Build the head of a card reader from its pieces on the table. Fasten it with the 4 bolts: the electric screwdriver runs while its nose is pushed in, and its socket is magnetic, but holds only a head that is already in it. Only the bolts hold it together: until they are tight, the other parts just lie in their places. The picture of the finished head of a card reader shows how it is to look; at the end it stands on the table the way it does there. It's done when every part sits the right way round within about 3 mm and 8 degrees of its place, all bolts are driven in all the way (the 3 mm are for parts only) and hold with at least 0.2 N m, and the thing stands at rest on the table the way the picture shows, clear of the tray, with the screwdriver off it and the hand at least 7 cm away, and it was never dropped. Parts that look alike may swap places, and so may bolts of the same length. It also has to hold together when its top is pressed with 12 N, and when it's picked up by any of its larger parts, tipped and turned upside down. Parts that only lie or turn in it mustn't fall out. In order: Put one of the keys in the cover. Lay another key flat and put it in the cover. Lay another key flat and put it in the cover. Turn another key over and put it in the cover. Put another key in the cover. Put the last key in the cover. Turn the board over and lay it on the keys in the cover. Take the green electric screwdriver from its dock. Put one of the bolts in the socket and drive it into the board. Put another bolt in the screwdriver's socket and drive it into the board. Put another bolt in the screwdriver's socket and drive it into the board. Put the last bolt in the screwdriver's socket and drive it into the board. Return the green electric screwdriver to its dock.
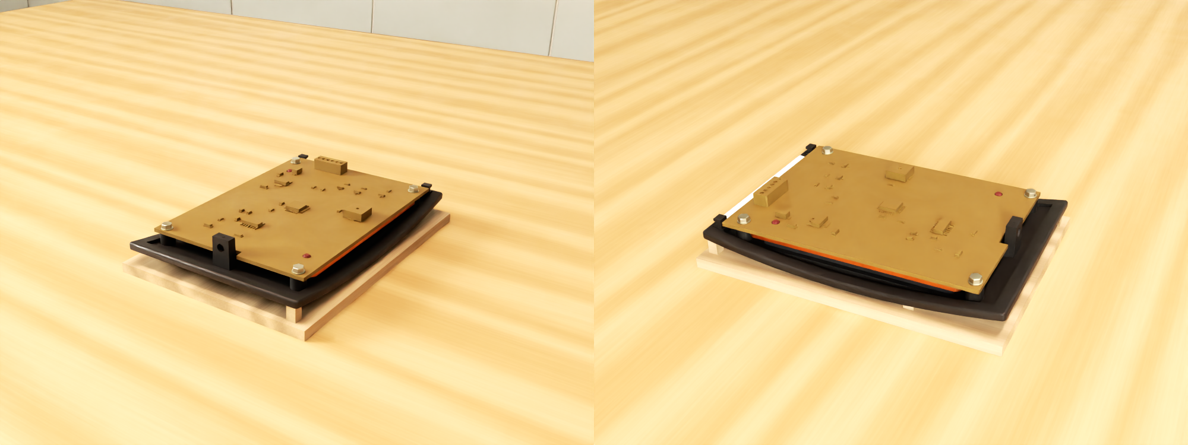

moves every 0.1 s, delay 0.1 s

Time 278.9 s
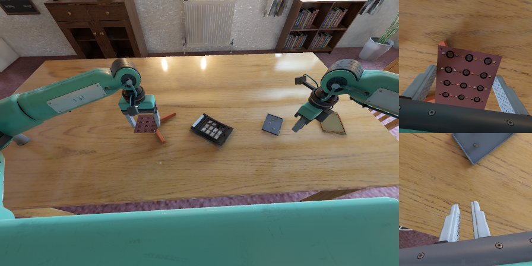C553 R588609337500600500582500557018e653549272 L448615345501600493401500485086e366568304 E497554

L552499494502478500500
L552500494502478501500
L549501494502479501500
L547504495502479501500
L547507495502479501500
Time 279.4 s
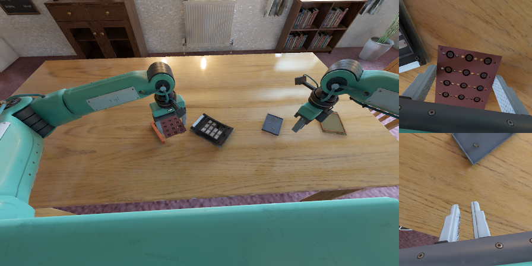C553 R588609337500600500582500557018e653549272 L475616343501600497414500449086e386572317 E497554

L546509495501479501500
L545510495501479501500
L541510495502481501500
L534508495502485500500
L524506496501489500500
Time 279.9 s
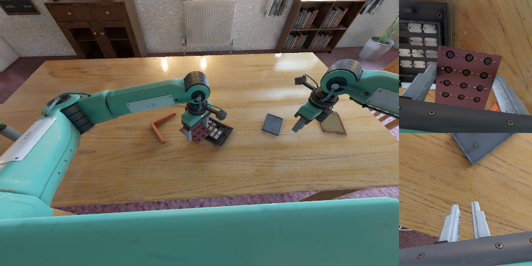C553 R587609337500600500582500557018e653549272 L497621341500600500437499422086e406577324 E497554

L514504497500493500500
L507501498500496500500
hold
L500499499
hold
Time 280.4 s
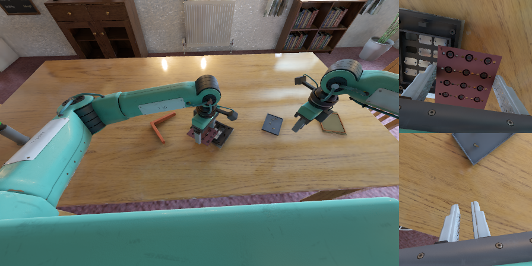C553 R587609337500600500582500557018e653549272 L502623340500600499443499418086e411579325 E497554

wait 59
L500500501
L502501504501500500500
L506502510
L510503516502501500500
L514505520
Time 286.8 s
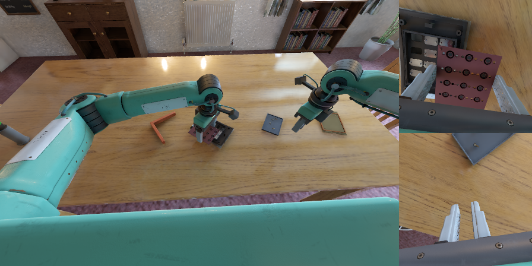C553 R587609337500600500582500557018e653549272 L505624345499600501443500418086e414578326 E497554

L516506522503500500500
L515507522503500500500
L512508520
L508508513
L504507507501500500500
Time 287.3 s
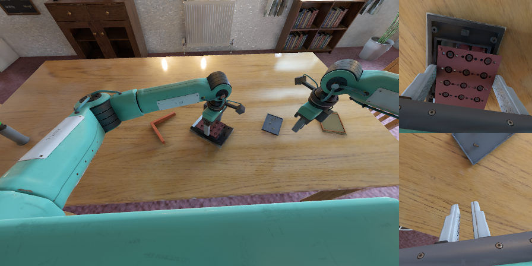C553 R587609337500600500582500557018e653549272 L511628355499600503442502418086e422578327 E497554

L502505502
L500503500
L500502498
hold
hold
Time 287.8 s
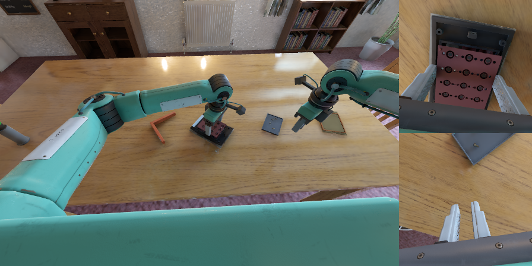C553 R587609337500600500582500557018e653549272 L512630356499600504442502419086e424579327 E497554

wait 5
L499499500
L499501500
L500503500501500499500
L501505499
L500504499
L500503499
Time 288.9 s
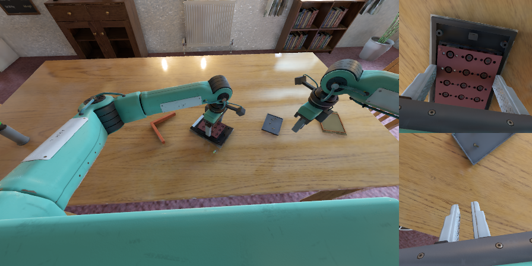C553 R587609337500600500582500557018e653549272 L513632356500600504442503419086e424580327 E497554

L499502499
L499501499
L499501499
L499499499
hold
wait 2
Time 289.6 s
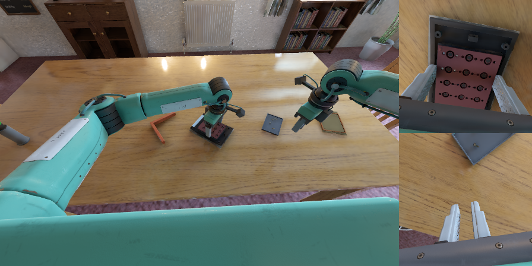C553 R587609337500600500582500557018e653549272 L513633356499600504442503419086e424581327 E497554

hold
hold
hold
hold
hold
L500500499
hold
hold
hold
L500500498
hold
hold
L500499499
L500500500
hold
L499500499
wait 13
L499499498
hold
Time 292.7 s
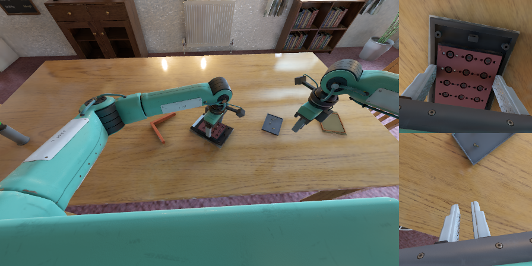C553 R587609337500600500582500557018e653549272 L513633356499600504442503418086e424581327 E497554

L499500498
hold
L500500498
hold
L500500499
hold
L500500500
L499500500
L498500500
L498500499
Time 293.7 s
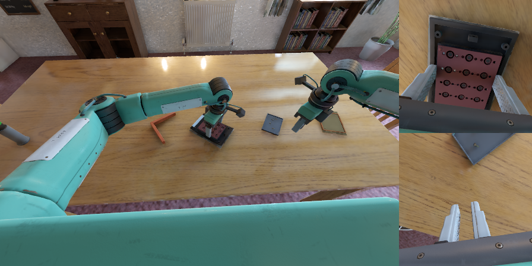C553 R587609337500600500582500557018e653549272 L513633356500600504442503418086e424581327 E497554

L499500499
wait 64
L500500499499500501500
hold
L500500499499500501500
L499500499
